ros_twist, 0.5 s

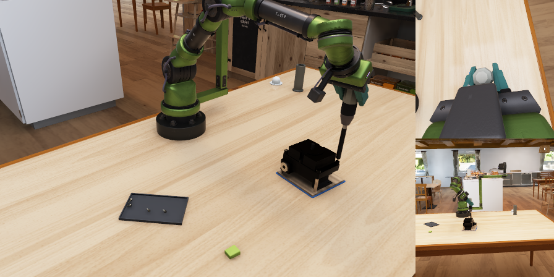R 523 116 248, -4 67 -74, 100 6 0, 35. Camera 875 -647 553, -66 58 -48, 66 75 0

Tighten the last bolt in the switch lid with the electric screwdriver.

twist: {linear: {x: -0.002, y: -0.001, z: -0.015}, angular: {x: 0.00, y: 0.00, z: 0.00}}
gripper: {position: 0.000}
